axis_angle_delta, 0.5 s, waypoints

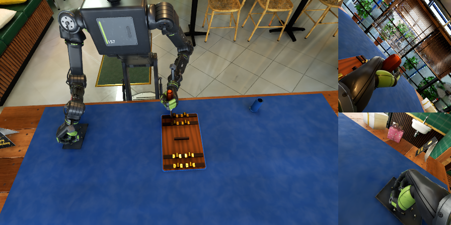R 505 -285 14, 24 5 -97, 23 -97 0, 1, tips 18 35 107, 18 60 108, 6 43 74, -10 41 66, -21 39 60. L 412 182 176, 64 -77 3, -76 -64 -11, 0, tips 35 -64 102, 20 -37 69, 6 -36 68, -9 -32 65, -21 -30 62. Base. Camera 860 225 824, -53 0 -85, 4 100 -2

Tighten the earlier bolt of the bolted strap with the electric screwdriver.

right position: 0.0 0.0 0.0; gripper: 0.1; thumb: 0.0 0.0 0.0; index: 0.0 0.0 0.0; middle: 0.0 0.0 -0.1; little: 0.0 0.0 0.0
left position: -0.1 0.0 -0.5; rotation: -0.92 0.38 0.07 0.3; thumb: -0.1 -0.2 -0.1; index: 0.2 -1.0 -1.2; middle: 0.0 -1.0 -1.1; ring: -0.2 -1.2 -1.2; little: -0.1 -1.0 -1.6
base: 0.0 0.0 0.0
